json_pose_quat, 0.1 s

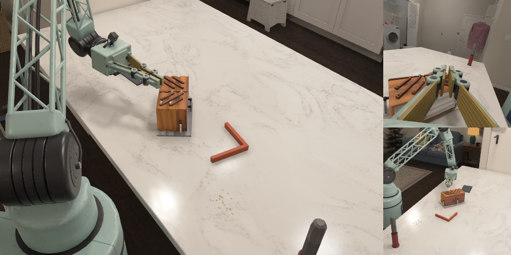R 560 -48 160, -37 -92 -10, -93 36 5, 6. Base. Camera -384 -426 822, 73 20 -65, 26 -97 0
{"arm": {"position": [0.560, -0.048, 0.160], "rotation": [0.564, 0.432, -0.604, 0.362], "gripper": 0.006}, "base": [0.000, 0.000, 0.000]}

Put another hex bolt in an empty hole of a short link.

{"arm": {"position": [0.545, -0.056, 0.149], "rotation": [0.589, 0.387, -0.608, 0.366], "gripper": 0.005}}
